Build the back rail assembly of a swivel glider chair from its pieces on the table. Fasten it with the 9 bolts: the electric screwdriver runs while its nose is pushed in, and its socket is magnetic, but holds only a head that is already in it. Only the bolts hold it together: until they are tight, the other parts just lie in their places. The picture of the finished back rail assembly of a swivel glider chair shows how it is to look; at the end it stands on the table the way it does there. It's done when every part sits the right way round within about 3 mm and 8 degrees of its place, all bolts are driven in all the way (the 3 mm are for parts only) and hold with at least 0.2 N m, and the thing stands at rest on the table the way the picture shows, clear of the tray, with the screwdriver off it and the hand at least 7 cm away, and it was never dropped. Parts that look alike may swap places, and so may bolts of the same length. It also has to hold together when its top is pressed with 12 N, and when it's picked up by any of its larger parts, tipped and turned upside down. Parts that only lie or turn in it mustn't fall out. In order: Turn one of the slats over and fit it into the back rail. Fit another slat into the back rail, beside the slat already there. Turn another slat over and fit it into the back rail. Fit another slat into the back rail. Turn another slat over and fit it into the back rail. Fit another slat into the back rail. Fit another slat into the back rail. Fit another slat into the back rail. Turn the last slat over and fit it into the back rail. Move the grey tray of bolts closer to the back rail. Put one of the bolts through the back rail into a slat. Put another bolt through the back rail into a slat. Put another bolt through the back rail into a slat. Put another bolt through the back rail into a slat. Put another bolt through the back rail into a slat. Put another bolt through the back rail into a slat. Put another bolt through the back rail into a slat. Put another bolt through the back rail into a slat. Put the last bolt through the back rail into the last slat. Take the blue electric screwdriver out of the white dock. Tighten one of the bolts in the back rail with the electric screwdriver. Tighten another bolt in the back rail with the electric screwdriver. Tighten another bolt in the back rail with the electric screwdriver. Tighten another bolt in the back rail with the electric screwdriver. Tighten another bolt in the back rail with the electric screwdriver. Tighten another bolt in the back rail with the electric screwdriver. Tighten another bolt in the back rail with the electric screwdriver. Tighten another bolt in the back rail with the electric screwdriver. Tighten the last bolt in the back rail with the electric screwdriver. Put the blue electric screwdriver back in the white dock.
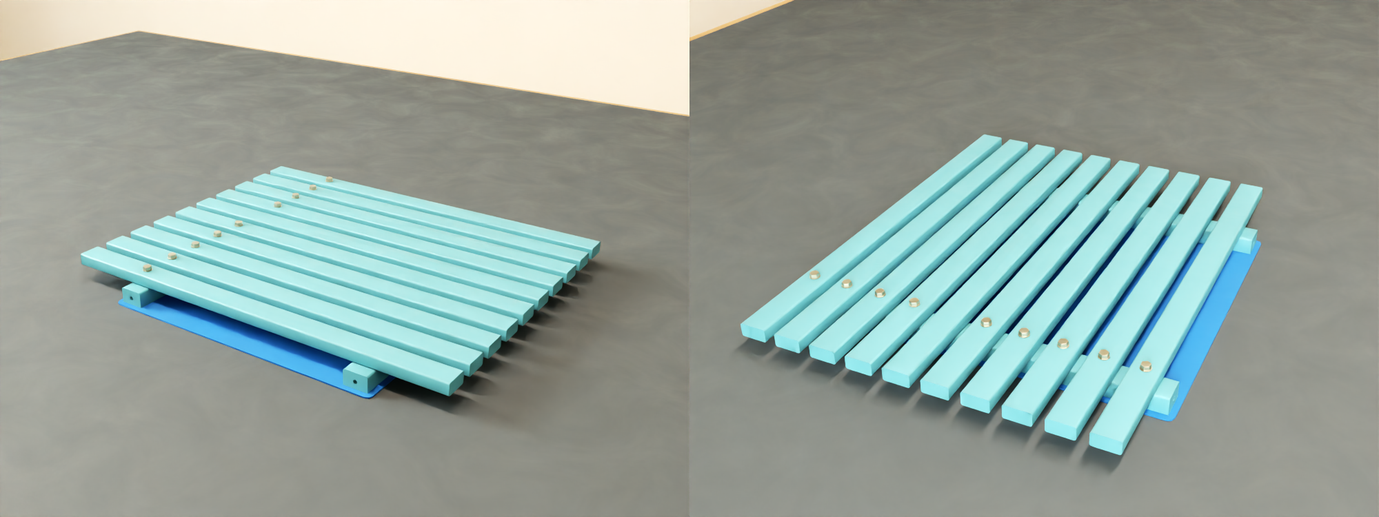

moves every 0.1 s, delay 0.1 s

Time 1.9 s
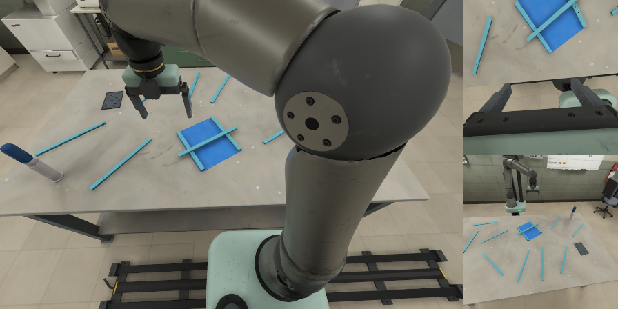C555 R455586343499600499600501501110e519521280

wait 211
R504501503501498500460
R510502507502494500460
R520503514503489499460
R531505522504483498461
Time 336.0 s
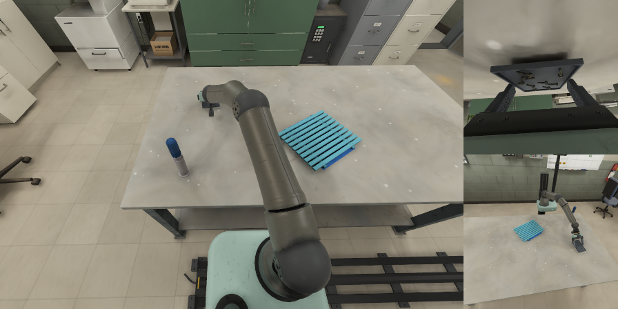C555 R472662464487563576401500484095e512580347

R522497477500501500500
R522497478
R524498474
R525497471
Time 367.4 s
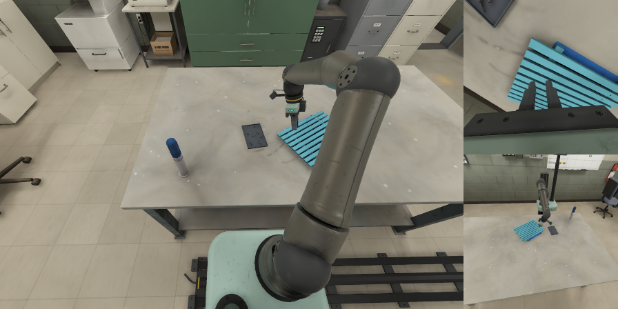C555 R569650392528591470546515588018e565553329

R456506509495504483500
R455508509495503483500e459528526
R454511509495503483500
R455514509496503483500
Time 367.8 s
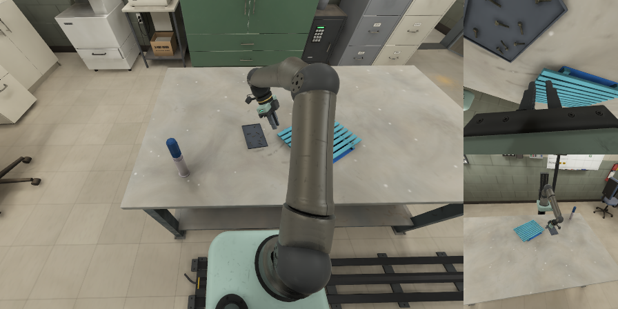C555 R549653396548579461554509584018e546562341

R460516508497502485500
R469517506497502488500
R480517504498501492500
R490513502499500496500
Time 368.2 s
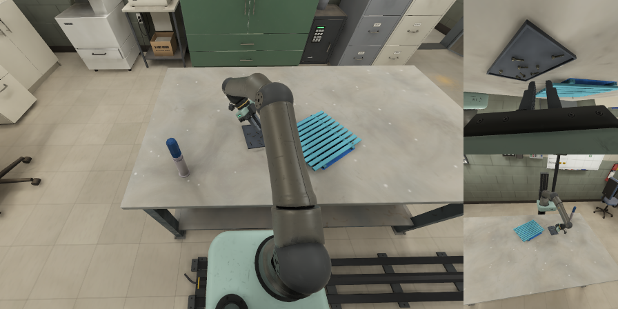C555 R533660399561565455558502581018e528579349

R497507501
hold
R500501500500500500500
hold
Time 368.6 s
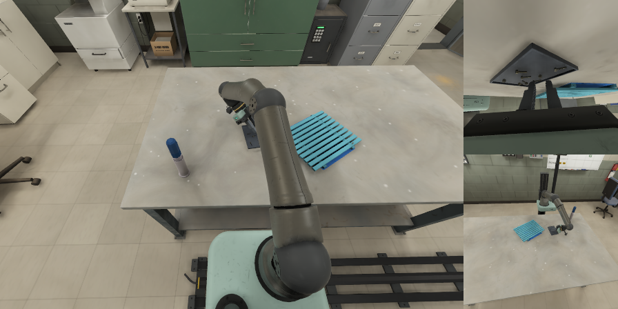C555 R532662399563564455558501581018e524584351

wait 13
R500500500500500500495
R500502500
R501503499
R501504500
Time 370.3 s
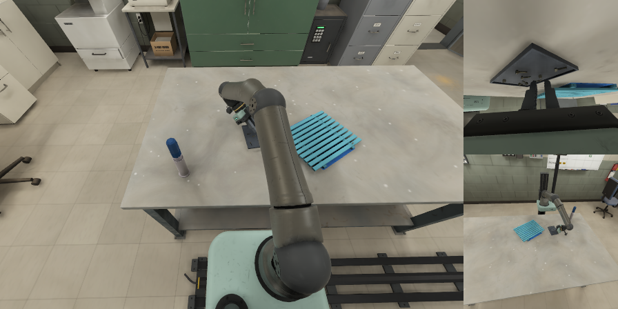C555 R532663399563564455558501581013e524584351

R500504501
R499504501
R500503500
R500502500
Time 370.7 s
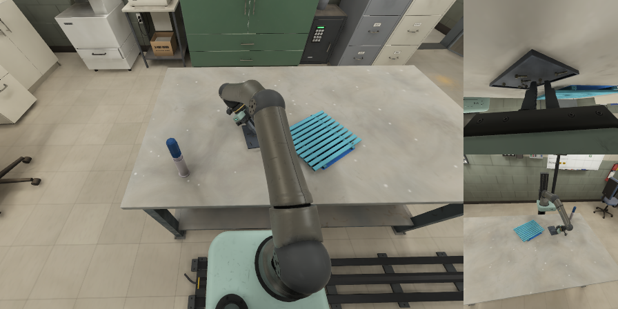C555 R532664399563564455558501581013e524585351

R500502500
R500502500
R500502500
R500502500
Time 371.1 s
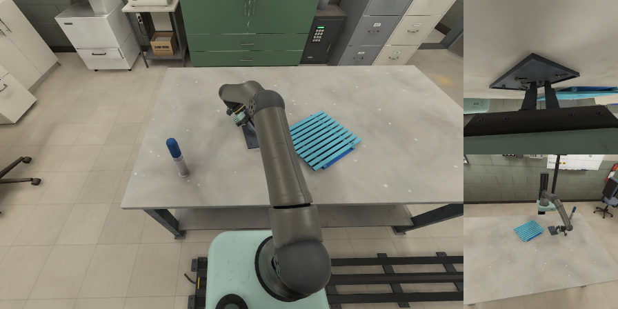C555 R532665399563564455558501581013e524586351

R500502500
R500500500
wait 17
R500500500500500500487
hold
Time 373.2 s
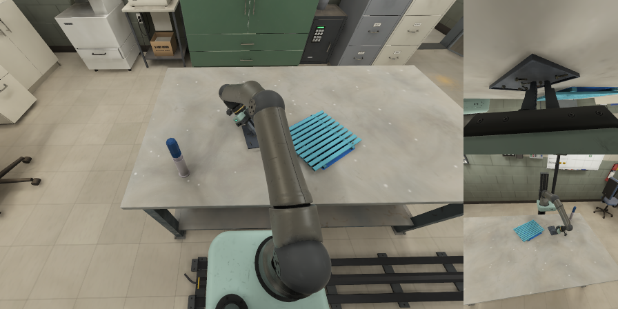C555 R532666399563564455558501581013e524586352

hold
hold
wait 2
R500498500
R500493500
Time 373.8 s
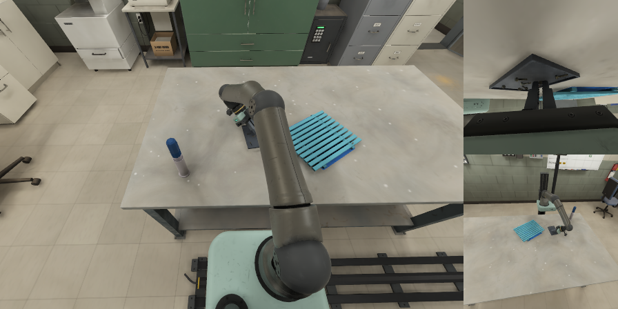C555 R532665399563564455558501581006e524586352

R505487499503502499500
R513482498508505497500
R524481496514509496500
R535482495520513494500
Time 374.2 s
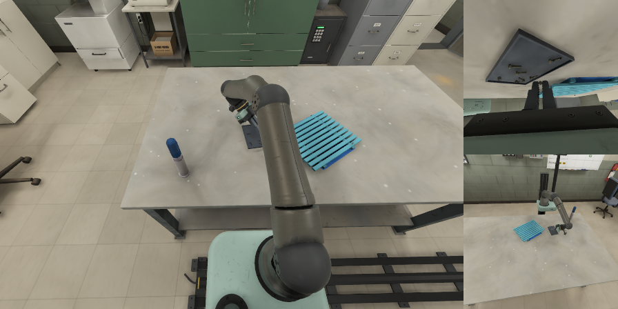C555 R536659399562566457562492578006e526580350

R543484494524516493500
R546487493525517493500
R547489493526518494500
R546489493526518495500
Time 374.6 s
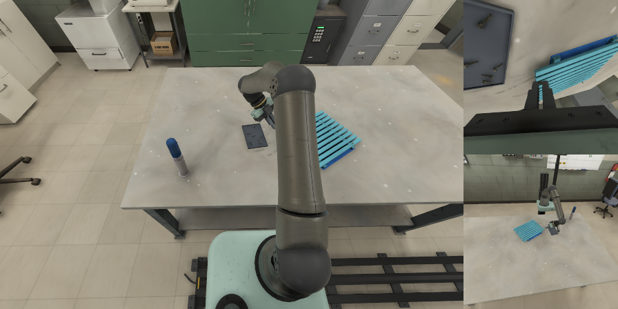C555 R554654396561573468576460552006e534563342

R545490492526518496500e520471478
R546493492525519497500
R547495493525520498500
R546497493525520498500
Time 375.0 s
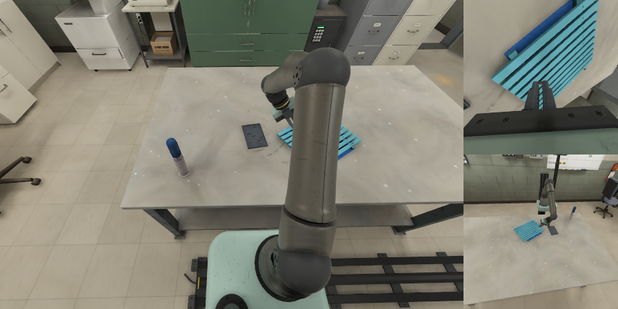C555 R575650393558579480582443510006e542550333

R546498493525520499500
R546498493525520500500
R547499493525520501500
R547501493524520502500
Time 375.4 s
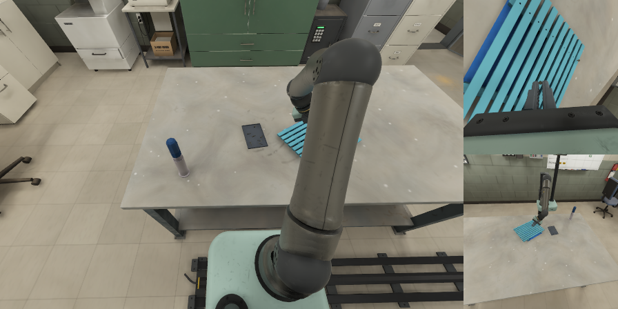C555 R595650390555584494577447463006e548543325

R548503493524521503500
R548505492524521503500
R547507493524521504500
R545509493523521505500
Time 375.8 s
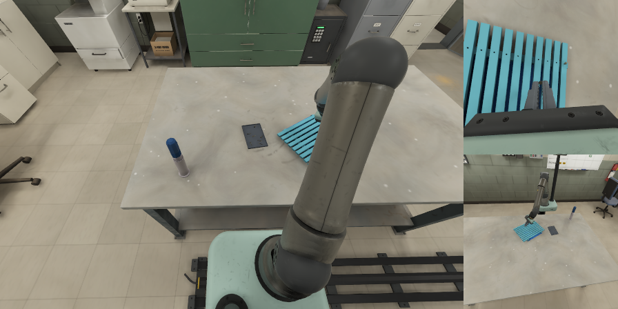C555 R616651387551585508560471425006e554541321

R539511494520518505500
R530513495516514505500
R520513496511509503500
R509510498
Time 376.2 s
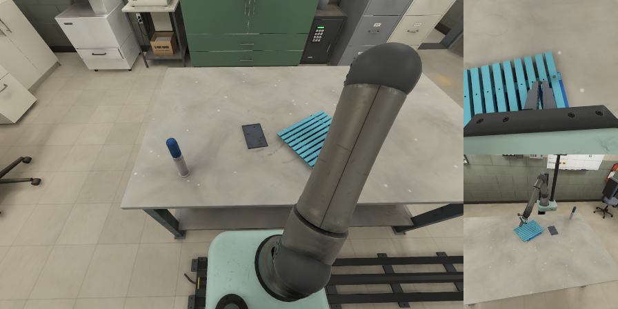C555 R632656385548585519539499408006e561543321

R501507500501501500500
hold
R500500500
hold
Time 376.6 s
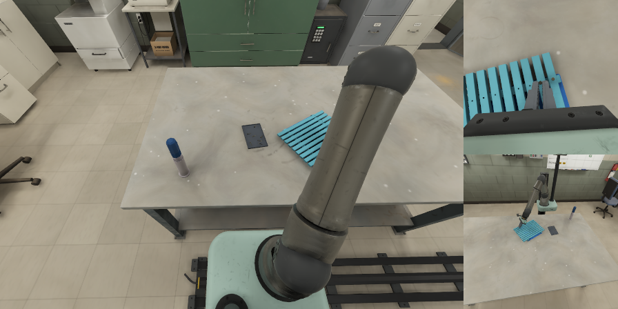C555 R633659385549585521537501407006e562545323

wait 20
R500501500
R501503500
R501505500
R501504500
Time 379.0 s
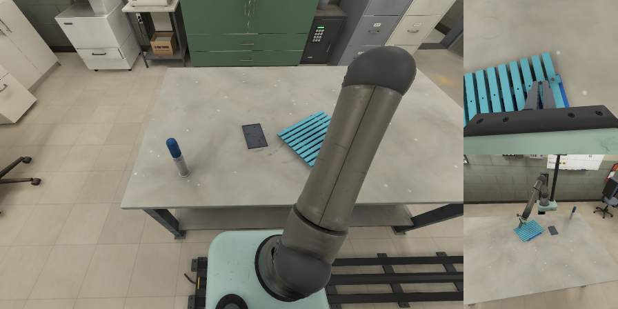C555 R633659385549585520538501407006e562546323

R501503500
R502502499
hold
R501501501
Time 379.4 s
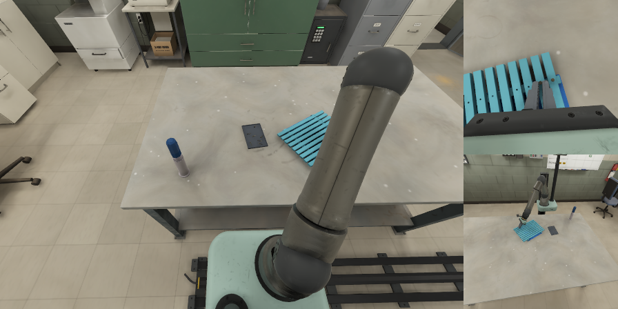C555 R634661385549585521538501407006e562546324

hold
R501501500
hold
R501502500
R500503500
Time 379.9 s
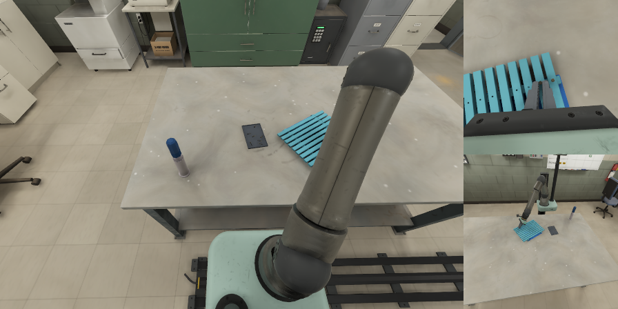C555 R634661385549585521538501407006e563547324

hold
hold
hold
hold
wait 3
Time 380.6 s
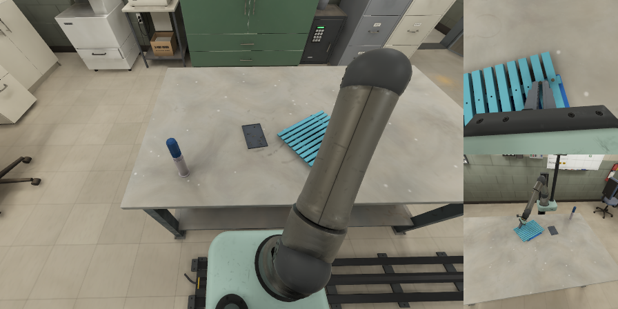C555 R634661385549585520537501407006e562547325

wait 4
R500501500501500499500
hold
hold
R500500500
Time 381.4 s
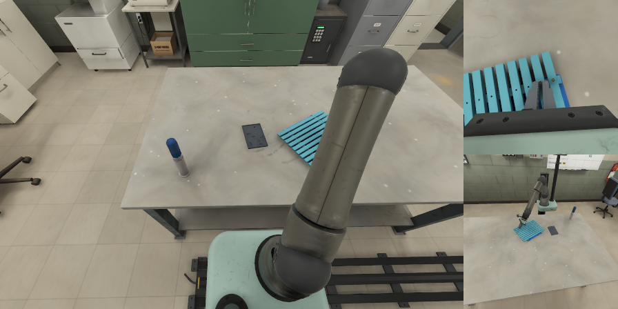C555 R634662385549584521538501407006e561547325

hold
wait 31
R500500500500500500516
hold
R500499500
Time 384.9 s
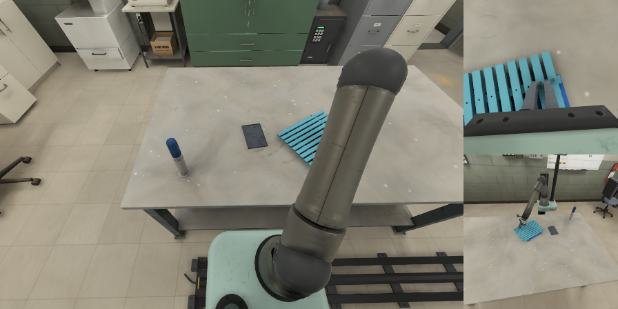C555 R634662385549584521537501407022e561547325

R499496499e503496495
R497492498500500500496
R491487499498496499500
R483484501495492497500
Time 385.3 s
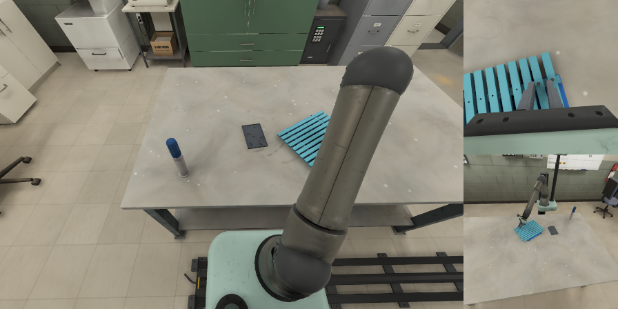C555 R633660384549584521538501407018e562546324

R475484503491485494500
R468487505487479492500
R463490506485476491500
R460492506484476491500
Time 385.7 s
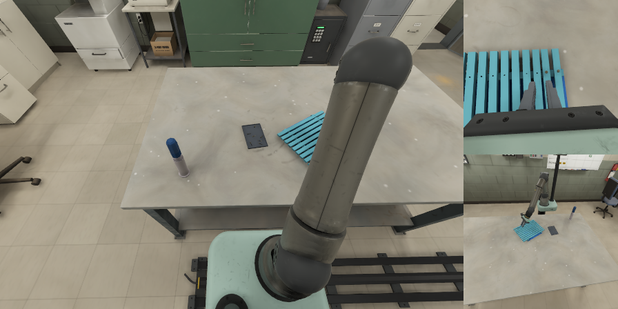C555 R623653385551583521556486418018e554541320

R460494506483476490500
R459494506483475490500
R459495505483475491500
R461496504483476491500
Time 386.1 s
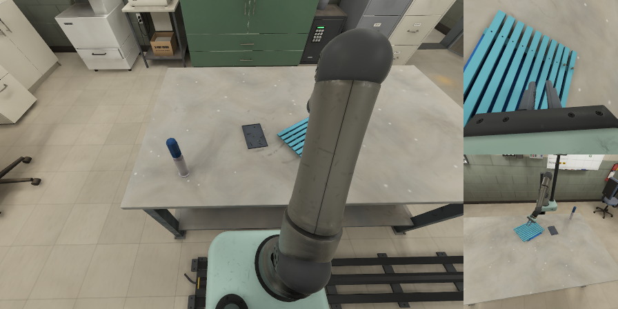C555 R605651388555581521577459451018e544537319

R462498504482477490500e489498498
R461499506482476490500
R462499506482476490500
R461500506482477490500
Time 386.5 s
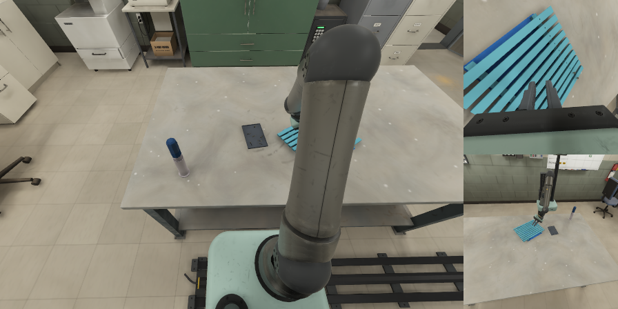C555 R588649389559578521580440495018e538536318

R460502506482477490500
R460503506481478490500
R460503505481478490500
R460504505481478490500
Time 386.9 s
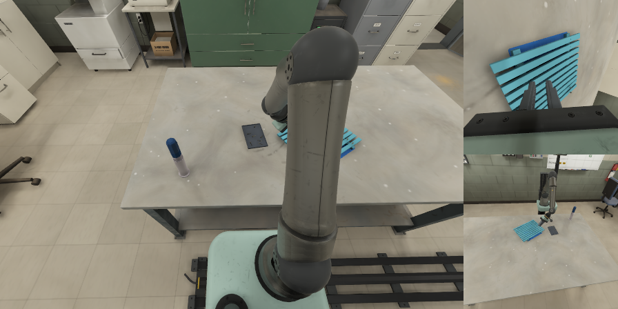C555 R571650392564574521564434539018e532537319

R461505504480478490500
R461506505480478490500
R462505505480478490500
R462506506480479490500
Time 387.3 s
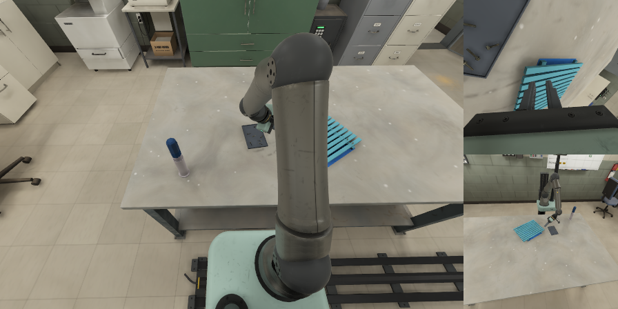C555 R554651394567571521535444575018e526541323

R461507506480479490500
R460508505479479490500
R462509505479479490500
R464511505479480490500
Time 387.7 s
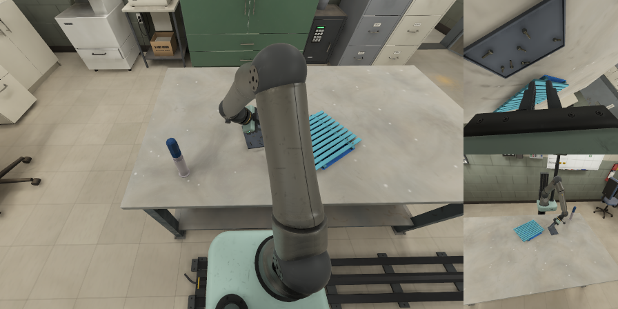C555 R537654396571567522500469595018e519547327

R469514504482483491500
R476516503487487493500
R486514502492492496500
R494510501
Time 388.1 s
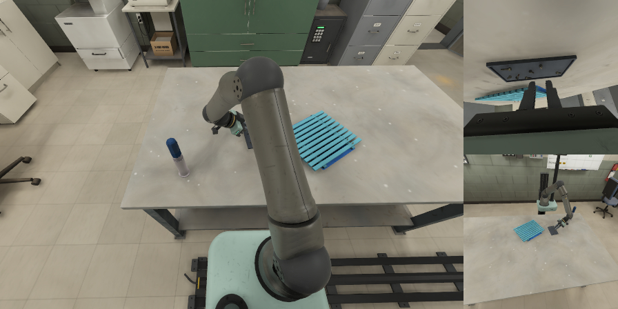C555 R524659398574564523472497596018e512555333

R499505501
R500502500
hold
hold
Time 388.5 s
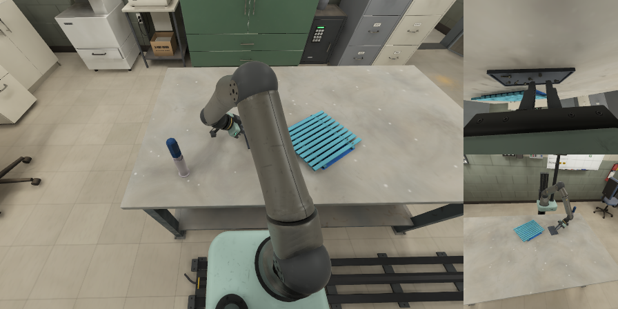C555 R522662398574563523470500595018e511557334

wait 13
R500500500500500500495
R500502501
R500504501
R500505501
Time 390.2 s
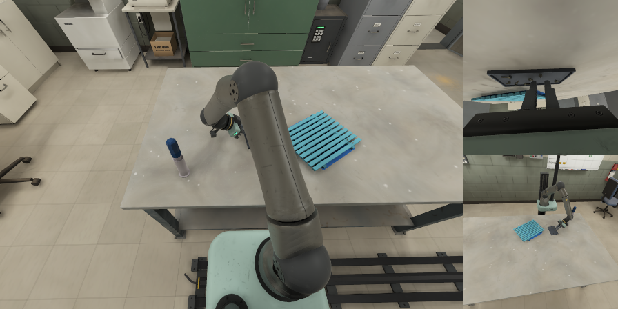C555 R522662399574564523470500595013e511557334

R500504500
R500504500
R500504500
R501503500
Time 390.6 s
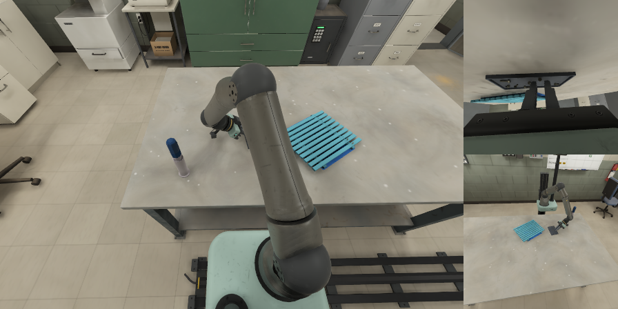C555 R522664399574564523470500595013e510559335

hold
R500501500
R500502500
R500502499
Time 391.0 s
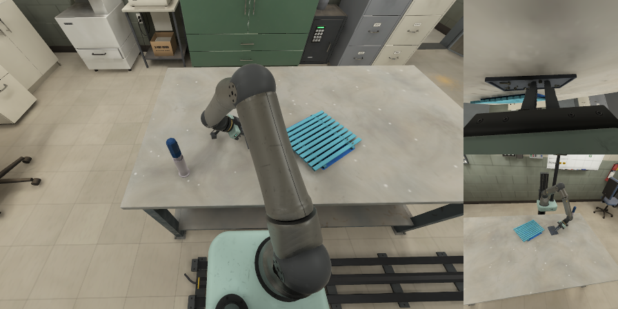C555 R522665399574564523470500595013e510559335

R500502499
R500503500
R500500500
hold
hold
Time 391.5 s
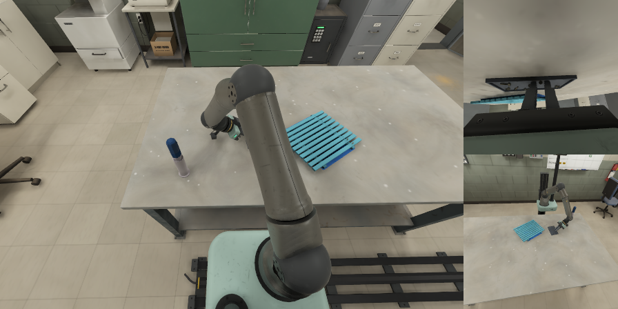C555 R522665399574563523470500595013e510559335

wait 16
R500500500500500500487
hold
hold
hold
hold
hold
hold
R501496500
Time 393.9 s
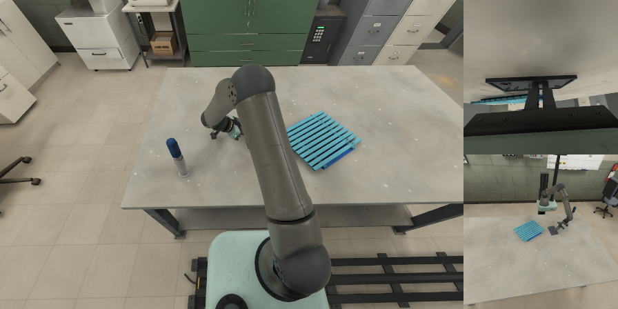C555 R522665399574564523470500595006e510559335

R501492500
R505487499503503502500
R510483499506508503500
R518483499511513505500
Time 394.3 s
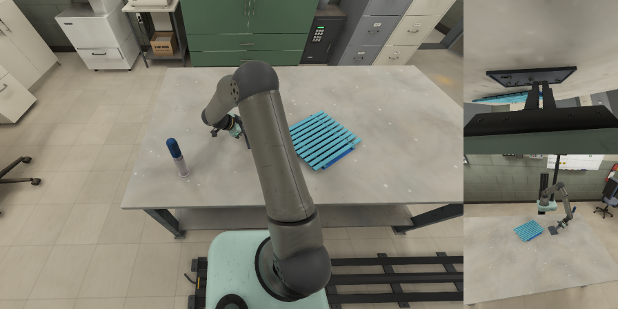C555 R524661398573564523473496596006e511557334

R524488498516518508500
R528490497518521509500
R530491497518522509500
R532492498518523508500
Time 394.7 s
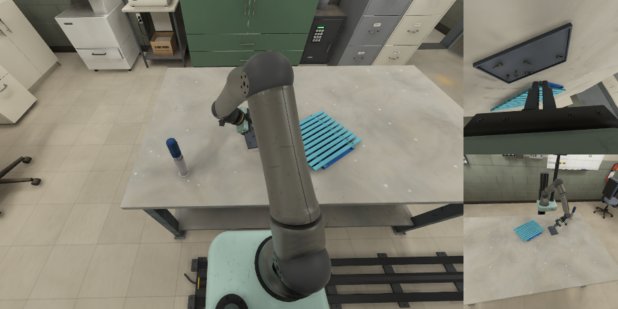C555 R534656397572567518502472596006e516550330

R531492499518523508500
R531494499518523507500
R532494498518523507500
R532494498518523507500
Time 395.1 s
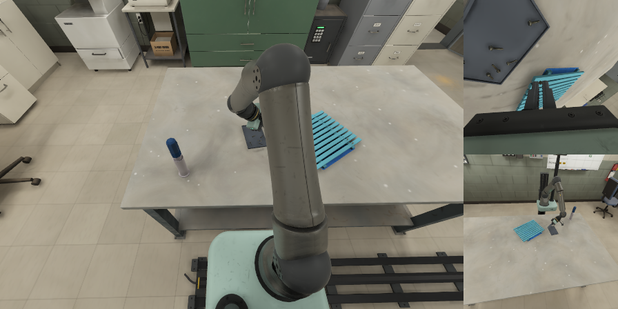C555 R548653396569571513538449577006e521546328

R532494498517523506500
R532495497517524506500
R532496497517524506500
R532495498517524505500
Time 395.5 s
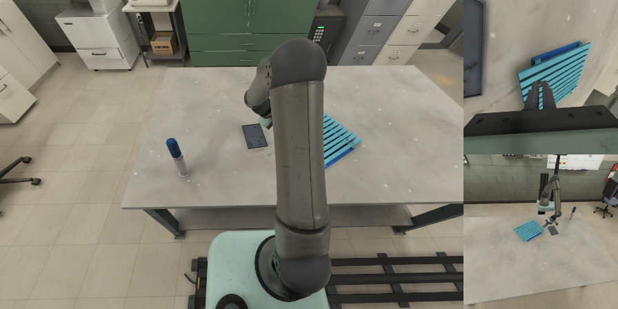C555 R562651395566575508566438542006e527544326

R531496499517524505500
R531498498516525504500
R531498498516525504500
R531499498516525503500
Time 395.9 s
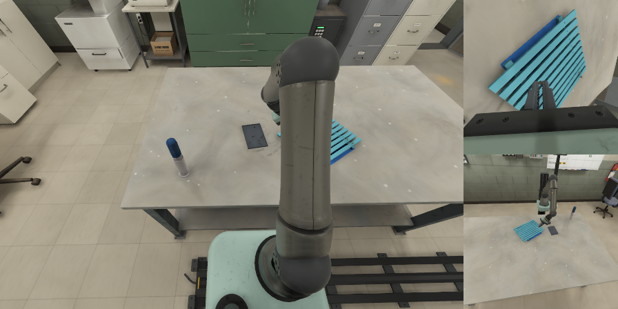C555 R575650395563578503578437498006e531543326

R532499497516525503500e514502502
R532500497516525503500
R532500497515526503500
R532501498515526502500
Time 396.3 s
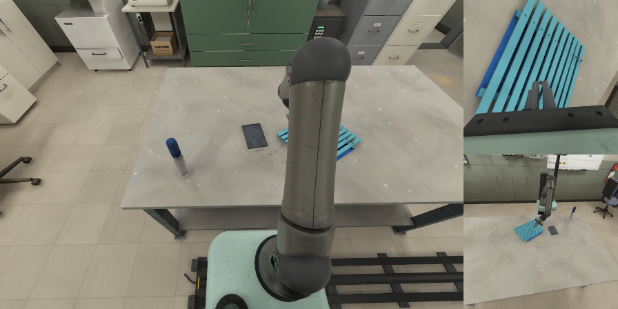C555 R589650394559581498571447454006e537544327

R532502498515526501500
R532502498515526501500
R531502499514526501500
R531503498514526500500
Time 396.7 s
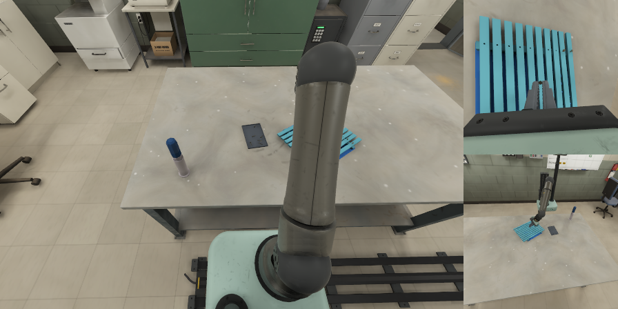C555 R603650393556583494546463419006e542547329

R531504498514526499500
R532504497514526499500
R531505497514526499500
R530507497513527499500
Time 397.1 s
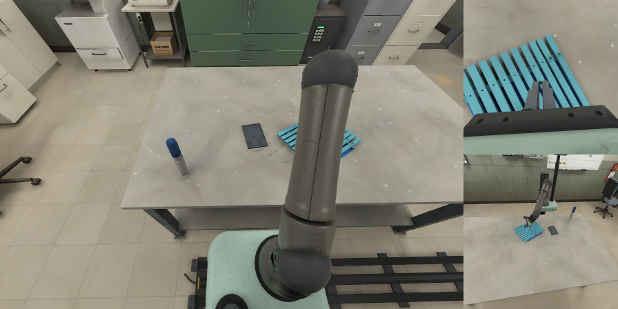C555 R617652392553584489509482402006e547551333

R530509498512526498500
R525511498510521498500
R517513499508515499500
R509512500504508499500
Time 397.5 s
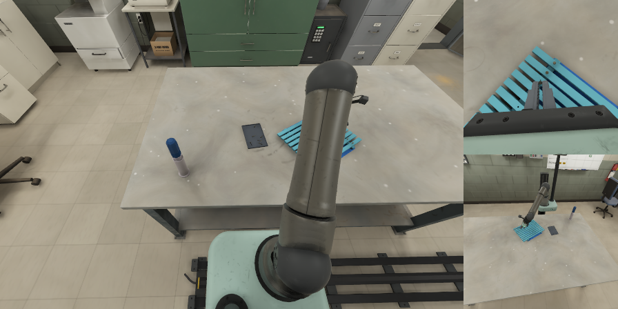C555 R629656392550585485474498404006e552558337

R504509500
hold
R500501499500500500500
hold
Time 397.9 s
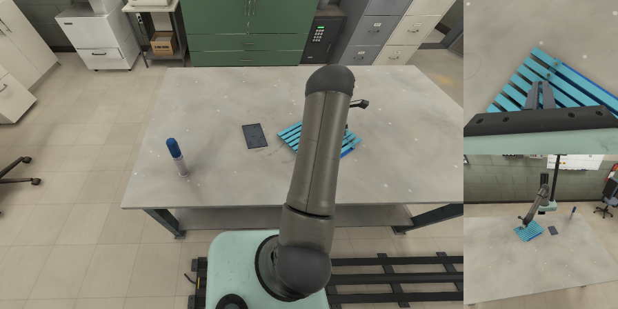C555 R631659392550585484469501405006e554562339

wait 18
R500501500
R500502501
R500503501
R500503500
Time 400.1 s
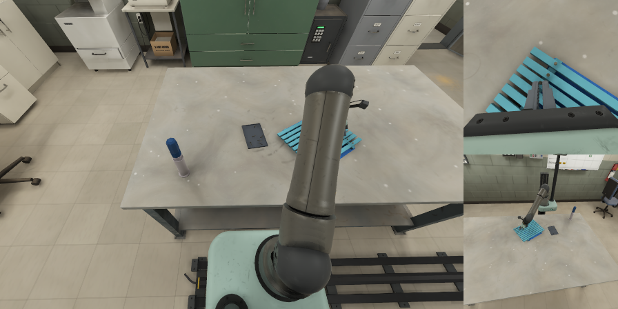C555 R631660392550585484469501405006e554562339

R500503499
R499503498
R499502498
R500502499
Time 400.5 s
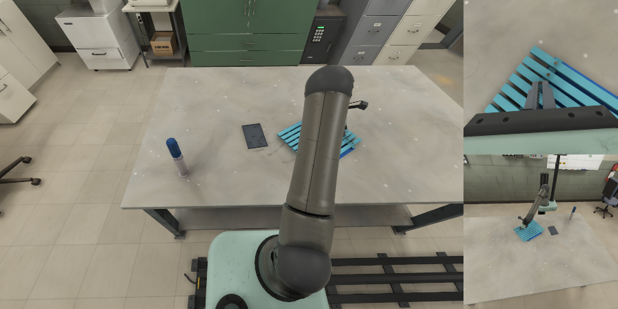C555 R631661391550585484469501405006e554562340

R502500500
R501499500
R500500499
hold
